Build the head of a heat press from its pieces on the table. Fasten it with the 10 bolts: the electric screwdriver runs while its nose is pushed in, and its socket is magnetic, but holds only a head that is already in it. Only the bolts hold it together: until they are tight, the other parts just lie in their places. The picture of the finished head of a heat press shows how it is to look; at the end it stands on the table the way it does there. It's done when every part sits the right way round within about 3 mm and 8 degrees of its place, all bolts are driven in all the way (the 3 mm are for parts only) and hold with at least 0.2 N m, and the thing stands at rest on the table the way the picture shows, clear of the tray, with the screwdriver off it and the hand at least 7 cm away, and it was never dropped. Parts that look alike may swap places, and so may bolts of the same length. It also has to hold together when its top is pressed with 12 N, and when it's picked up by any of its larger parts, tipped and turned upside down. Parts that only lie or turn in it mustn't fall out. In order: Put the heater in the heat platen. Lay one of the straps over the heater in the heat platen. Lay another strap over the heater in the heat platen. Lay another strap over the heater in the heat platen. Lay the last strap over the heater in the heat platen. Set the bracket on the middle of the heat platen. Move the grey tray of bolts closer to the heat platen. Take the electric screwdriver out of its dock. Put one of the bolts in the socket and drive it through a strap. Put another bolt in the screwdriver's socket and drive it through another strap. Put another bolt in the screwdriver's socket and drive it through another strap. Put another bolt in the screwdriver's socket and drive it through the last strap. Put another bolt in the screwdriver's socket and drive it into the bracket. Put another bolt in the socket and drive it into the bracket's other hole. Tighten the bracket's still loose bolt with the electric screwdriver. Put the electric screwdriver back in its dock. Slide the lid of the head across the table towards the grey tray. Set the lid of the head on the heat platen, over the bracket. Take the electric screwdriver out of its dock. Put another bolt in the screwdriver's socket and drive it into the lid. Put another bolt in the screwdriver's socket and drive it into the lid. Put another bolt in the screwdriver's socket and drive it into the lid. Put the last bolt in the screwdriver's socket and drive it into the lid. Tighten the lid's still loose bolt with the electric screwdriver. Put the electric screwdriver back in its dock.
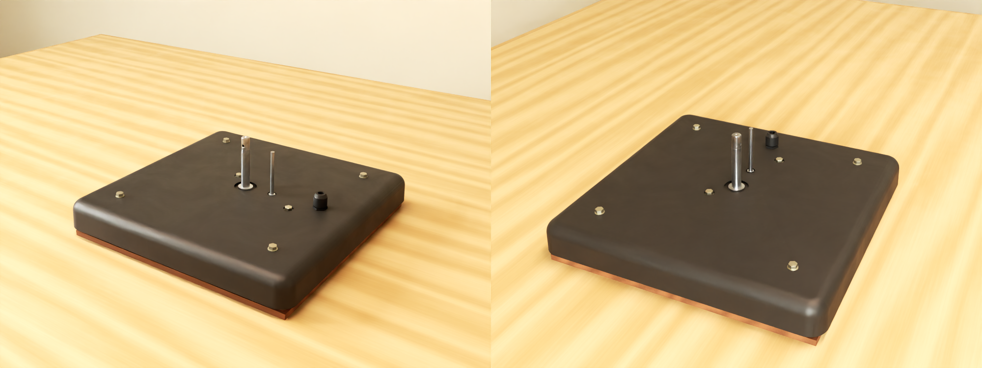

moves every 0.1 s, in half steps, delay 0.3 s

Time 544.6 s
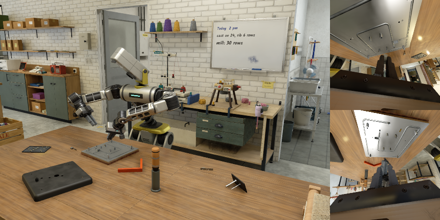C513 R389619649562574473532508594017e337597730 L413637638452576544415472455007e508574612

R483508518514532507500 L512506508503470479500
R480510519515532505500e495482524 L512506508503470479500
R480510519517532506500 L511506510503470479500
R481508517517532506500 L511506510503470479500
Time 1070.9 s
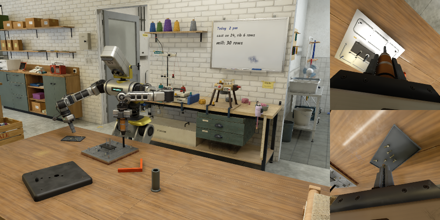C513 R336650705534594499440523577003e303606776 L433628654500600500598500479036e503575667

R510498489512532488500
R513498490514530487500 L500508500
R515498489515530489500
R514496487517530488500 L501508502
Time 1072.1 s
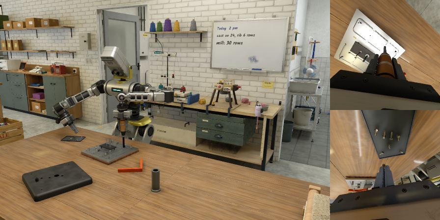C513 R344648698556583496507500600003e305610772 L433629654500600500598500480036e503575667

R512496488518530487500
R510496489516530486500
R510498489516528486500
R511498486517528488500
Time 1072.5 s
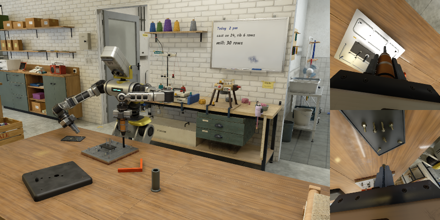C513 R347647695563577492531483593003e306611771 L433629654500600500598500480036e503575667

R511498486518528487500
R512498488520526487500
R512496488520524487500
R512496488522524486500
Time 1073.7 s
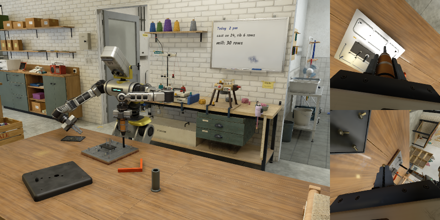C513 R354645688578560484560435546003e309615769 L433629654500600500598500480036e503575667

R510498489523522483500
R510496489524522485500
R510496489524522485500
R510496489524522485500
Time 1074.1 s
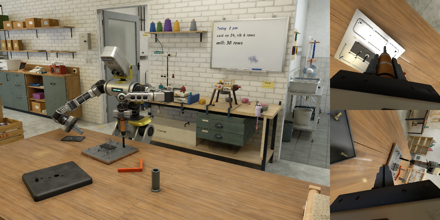C513 R357644685583553480556419519003e310616768 L433629654500600500598500479036e503575667

R510498489524522485500
R512498488523520483500
R511498486523520483500
R510498487524520485500
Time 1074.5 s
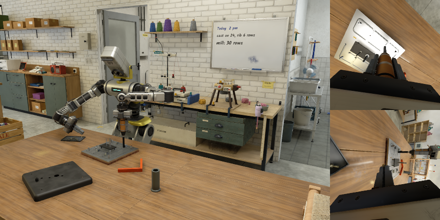C513 R359643682585547475547412494003e311617768 L433629654500600500598500479036e503575667

R509498490526520484500
R509496490525520482500
R510496489525518482500
R510498489527516482500e500498496
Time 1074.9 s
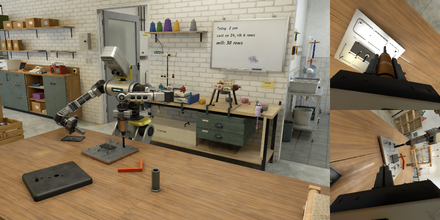C513 R362643680586542470533410471003e312619768 L433629654500600500598500479036e503575667

R510498487526514480500
R508496488524514481500
R510496489526514480500
R510496487526514480500
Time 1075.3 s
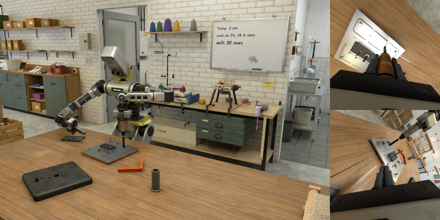C513 R364642677587536466515415450003e312619768 L433629654500600500598500479036e503575667

R510498487527514482500
R509498490527514482500
R509498490526514480500
R508496488526514480500
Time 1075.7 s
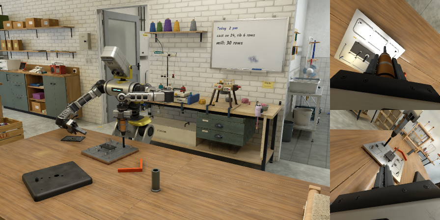C513 R366641675588529463496426433003e313620767 L433629654500600500598500479036e503575667

R508498488526514480500
R510498487526514480500
R510498489526514480500
R509496490526514480500
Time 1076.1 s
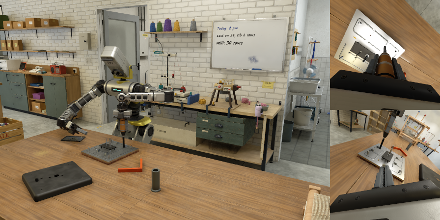C513 R368640672588523459478443421003e314622766 L433629654500600500598500479036e503575667

R508496488526514480500e497496499
R508498488526514480500
R508498488527514482500
R509498490527514482500
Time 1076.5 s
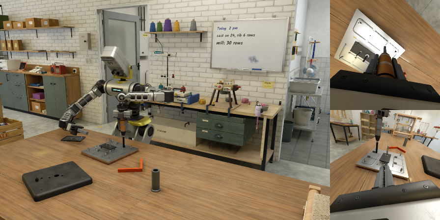C513 R370640670587518454462465415003e315623767 L433629654500600500598500479036e503575667

R507496490522512481500
R503500492520510485500
R504500494513506490500
hold
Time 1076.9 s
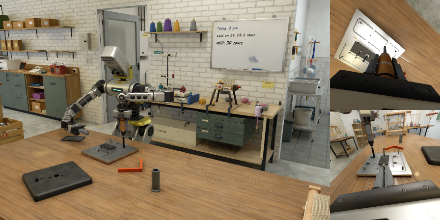C513 R372639667584515448449489415003e315622767 L433629654500600500598500479036e503575667

R500500500502500499500
hold
hold
hold
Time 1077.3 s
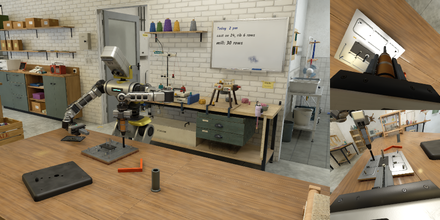C513 R372639666583514446445499416003e315623767 L433629654500600500598500479036e503575667

hold
hold
hold
hold
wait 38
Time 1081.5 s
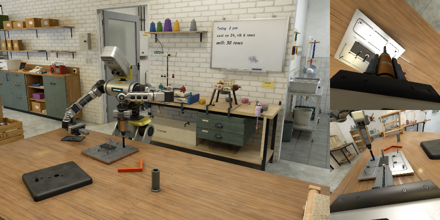C513 R372639666583514446446499416003e315622767 L433629654500600500598500479036e503575667

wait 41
L500498500
L500484500
L496470502
L491454504
R500500500 L468454507
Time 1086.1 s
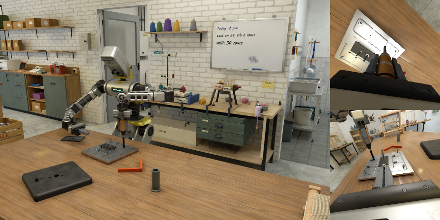C513 R372639666583514446446499416003e315622767 L433628654500600500598500479036e503575667

L439460512
L418464517e424472466
L410466520
L413468521
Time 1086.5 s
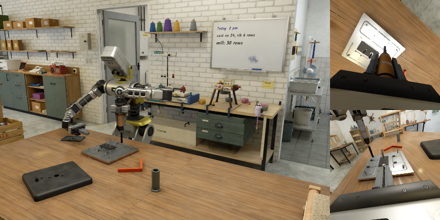C513 R372639666583514446446499416003e315622767 L428619655500600500598500479036e500573665

L415466520
L414464518
L414466518e413472497
L415468520
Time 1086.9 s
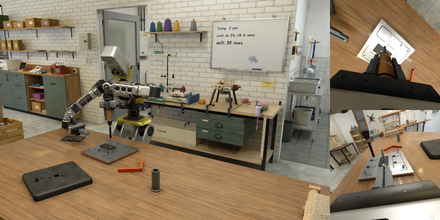C513 R372639666583514446446499416003e315622767 L408612659501600500598499479036e482567658

L418466521
L419466520
L422468517
L435474511
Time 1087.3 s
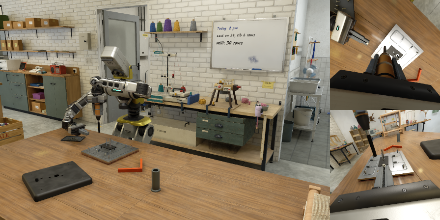C513 R372639666583514446446499416003e315623767 L389605664501600501598499479036e462562657

L454482509
L476490504
L492496501
hold
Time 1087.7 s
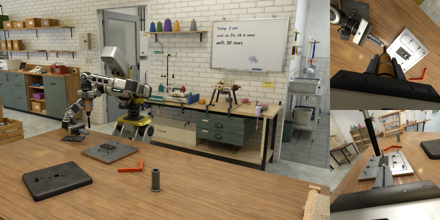C513 R372639666583514446446499416003e315623767 L374599667501600501598499479036e445558661

hold
hold
hold
hold
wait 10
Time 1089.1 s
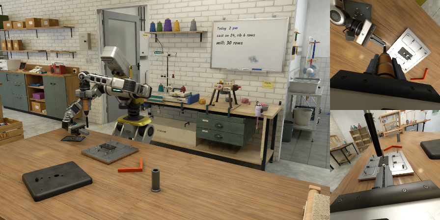C513 R372639666583514446446499416003e315623767 L372598668500600500598500479036e442558662

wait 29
L500504500
L497514499
L497520499
L499522498e501504497
L499518498
L500512500
L500508500
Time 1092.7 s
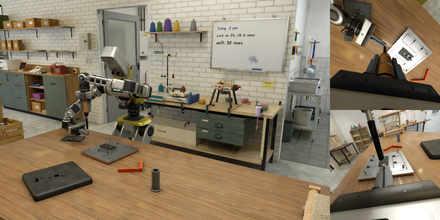C513 R372639666583514446446499416003e315623767 L371601667500600500598500479036e442559661

R500498500 L502504499
L502504499
L500506500
R500496500 L500510500
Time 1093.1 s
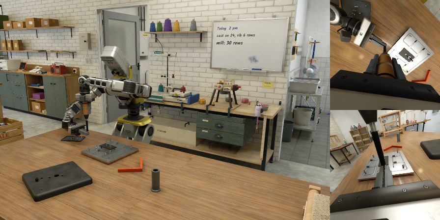C513 R372639666583514446446499416003e315622767 L371605667500600500598500479036e442560661

L500510500
L500508500
hold
hold
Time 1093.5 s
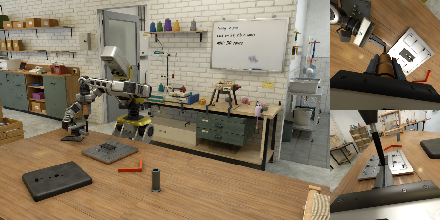C513 R372639666583515446446499416003e315622767 L371606667500600500598500479036e442561661

hold
hold
hold
hold
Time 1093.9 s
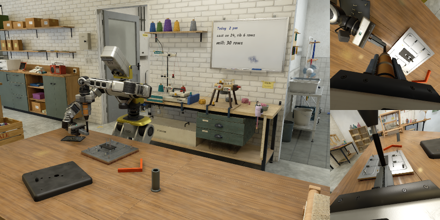C513 R372639666583515446445499416003e315622767 L371606667501600500598499480036e442561661

hold
hold
hold
hold
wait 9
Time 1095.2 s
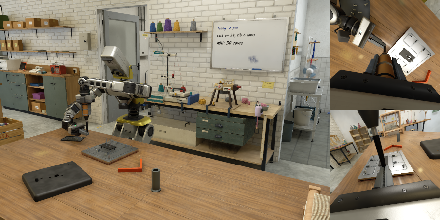C513 R372639666583514446446499416002e315622767 L371607667501600500598499479036e442561660

hold
hold
hold
hold
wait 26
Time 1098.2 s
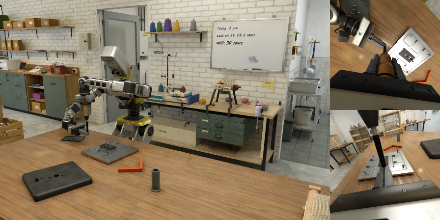C513 R372639666583514446446499416002e315622767 L371607667501600500598499479036e442561660

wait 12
R500498500499500498515
R500498500499500498512 L498500501
L500498500
L500492500
L501490502
hold
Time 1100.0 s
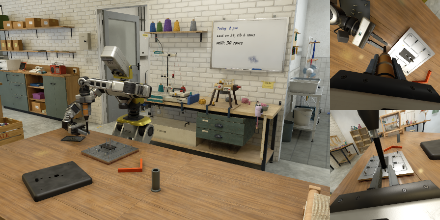C513 R372638666583513446446499416015e315622767 L371607667500600500598500479036e442561660

L500490500
L500476500
R495500504 L509470500
R482496513 L538486501
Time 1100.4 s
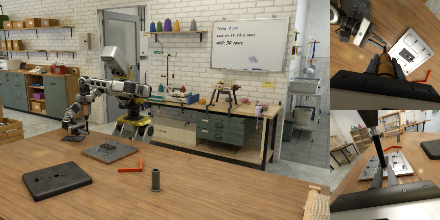C513 R372639666583513446446499416014e315622767 L371606667500600500598500479036e442561661

R470494520497498503500 L565506499
R467496525490492511500 L581522499
R473498527481486517500 L586532501e584516487
R481502522478484520500 L586536501
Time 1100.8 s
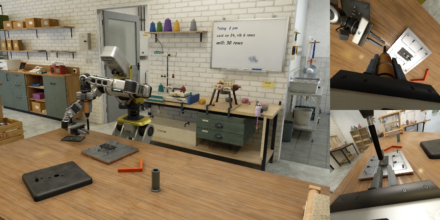C513 R371639667583514446446499416014e314622768 L373602667500600500598500479036e446559660

R491504515477484521500 L583536500
R496504511477482521500 L585536499
R496504511477482523500 L583534500
R497504512477484523500 L577534501
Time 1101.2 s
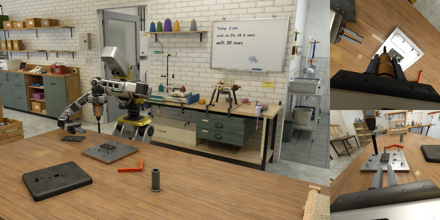C513 R364638673586517451454483413014e312621771 L393609667500600500598500479036e464563657

R495504513477482521500e493486494 L564534500e566516515
R494504511477482521500 L539534500
R494506511477482523500 L514528498
R494504511477482523500 L502514499
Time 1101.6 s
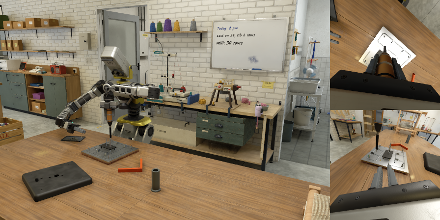C513 R363639675588525459470461413014e311620770 L411617667500600500598500479036e483569658

R494504511478482520500 L500502500
R492504512478482520500
R492504512477482521500
R494504511477480521500
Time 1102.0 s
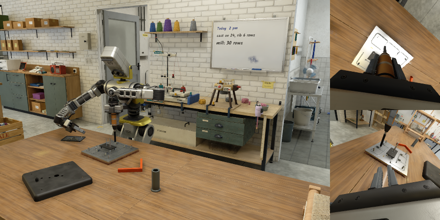C513 R362640678588532465488444418014e310617768 L417623667500600500598500479036e488571660

R494506511478478519500
R494506511479478518500
R494504511479478518500
R495504513478478519500
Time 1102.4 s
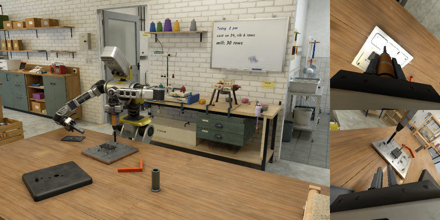C513 R360641680586542472512429431014e309615768 L417623667500600500598500479036e488571660

R495504513479478518500
R492504512480476520500
R491504510480476520500
R492504512479476518500e494484496
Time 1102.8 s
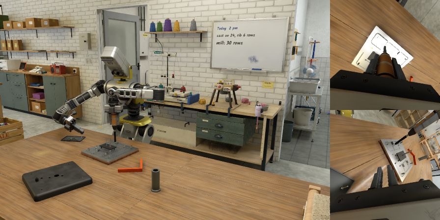C513 R359642683584550479534422447014e309614767 L417623667500600500598500479036e488571660

R492504512479476518500
R490504513479476518500
R492506512479476518500
R491506510479476518500
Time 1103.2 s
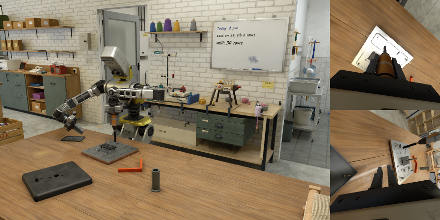C513 R358643685580558485551421465014e308611766 L417623667500600500598500479036e488571660

R491504510481474517500
R492504512481474517500
R492504512481474517500
R491504510483472516500
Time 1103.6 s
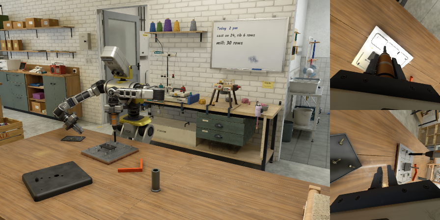C513 R356645688572568489568427492014e307609766 L417623667500600500598500479036e488571660

R491504510485472515500
R491506510485472515500
R490504511485472515500
R490504513485470515500
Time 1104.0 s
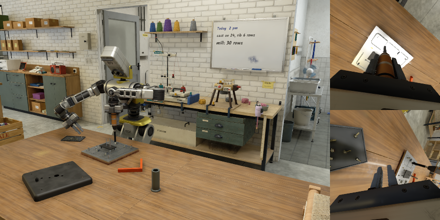C513 R354645691565576494576437516014e306608765 L417623667500600500598500479036e488571660

R490504511486470517500
R490504511486472517500
R490504511485472515500
R489504509487470515500
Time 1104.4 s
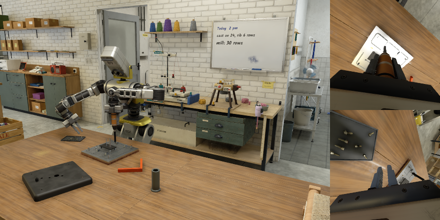C513 R352646693557582497577448537014e306606765 L417623667500600500598500479036e488571660

R489502509488470516500
R491504510488470516500e494486501
R490504511489470516500
R487504510491468515500
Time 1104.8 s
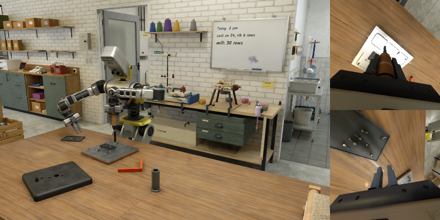C513 R349647695547588499571463559014e305605765 L417623667500600500598500479036e488571660

R490504511491468515500
R490502511491468515500
R490502511494468516500
R490502511494468516500
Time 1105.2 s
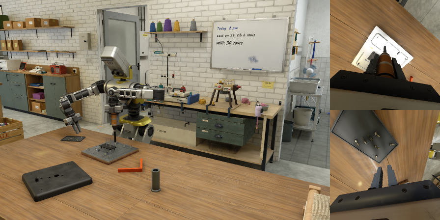C513 R347648698535594501559477578014e304602765 L417623667500600500598500479036e488571660

R490502511494468516500
R490502511494468516500
R490504511494470516500
R489504509494470516500
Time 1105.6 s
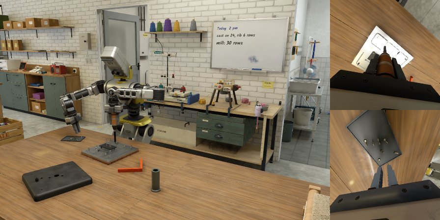C513 R345649700523597503540488591014e304601765 L417623667500600500598500479036e488571660

R489506509494468516500
R491512509494470516500
R492522508495476513500
R495534504498486505500
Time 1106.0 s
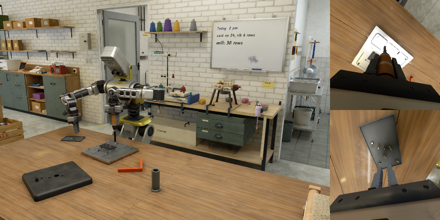C513 R342650703509600502514497599014e303599765 L417623667500600500598500479036e488571660

R498534501
R500520500500500500500
hold
R501500502
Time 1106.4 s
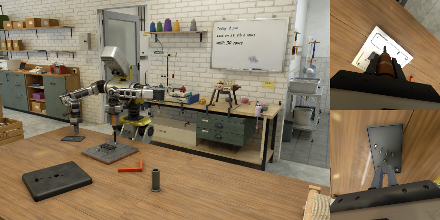C513 R340654704500600499496501600014e303600766 L417623667500600500598500479036e488571660

hold
hold
hold
hold
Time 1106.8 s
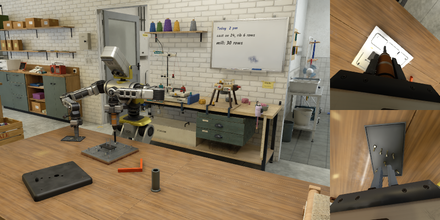C513 R340657704500600499496501600014e303601766 L417623667500600500598500479036e488571660

hold
hold
hold
hold
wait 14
